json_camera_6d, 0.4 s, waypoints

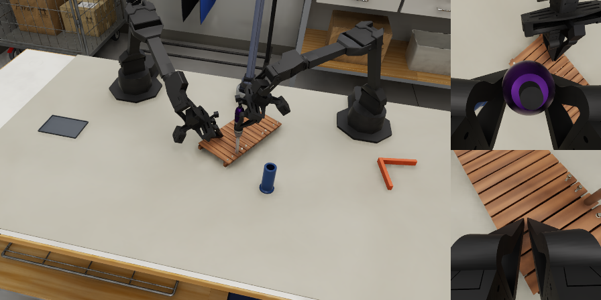R -20 -52 1294, 58 44 69, 30 67 -68, 4. L 42 -84 1159, -46 65 60, -5 -69 72, 30. Camera 887, 4 -73 -69
{"right": {"position": [-0.020, -0.052, 1.294], "rotation": [0.760, -0.599, -0.253, 0.302, 0.670, -0.678], "gripper": 0.004}, "left": {"position": [0.042, -0.084, 1.159], "rotation": [-0.886, -0.301, -0.352, -0.050, -0.694, 0.718], "gripper": 0.030}}

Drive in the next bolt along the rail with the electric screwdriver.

{"right": {"position": [-0.020, -0.052, 1.294], "rotation": [0.759, -0.600, -0.252, 0.303, 0.669, -0.679], "gripper": 0.004}, "left": {"position": [0.042, -0.084, 1.159], "rotation": [-0.886, -0.302, -0.351, -0.048, -0.694, 0.718], "gripper": 0.025}}
